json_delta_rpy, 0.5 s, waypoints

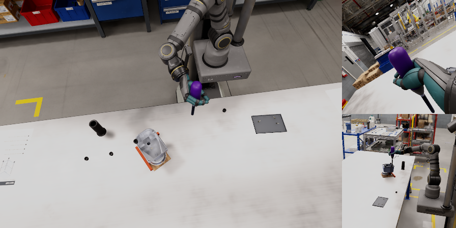R 502 -169 325, 47 85 -24, 87 -49 -5, 0, tips 13 38 103, 18 51 103, 4 41 103. Base. Camera 826 -298 870, -46 1 -89, 10 99 -4

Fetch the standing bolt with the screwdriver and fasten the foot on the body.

{"arm": {"position": {"x": -0.3, "y": 0.6, "z": 0.3}, "rotation": {"roll": -0.2, "pitch": 0.1, "yaw": 0.0}, "thumb": {"thumb_x": -0.8, "thumb_y": 3.7, "thumb_z": -1.2}, "index": {"index_x": -0.1, "index_y": -1.0, "index_z": 0.3}, "middle": {"middle_x": 0.2, "middle_y": -2.2, "middle_z": -0.3}}, "base": {"forward": 39.8, "left": -141.7, "turn_left": -0.2}}
